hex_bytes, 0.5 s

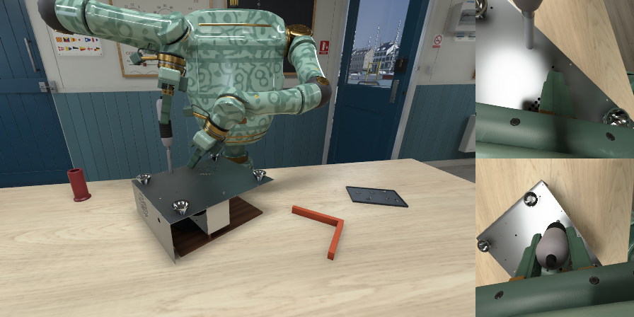R -194 104 587, -21 97 -12, -27 6 96, 31. L -136 240 603, -56 81 18, 30 0 95, 0. Base. Camera 364, 0 35 94, 100 1 0

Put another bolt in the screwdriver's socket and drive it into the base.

800800800800800800CF97FA807815800800800FFF800800800
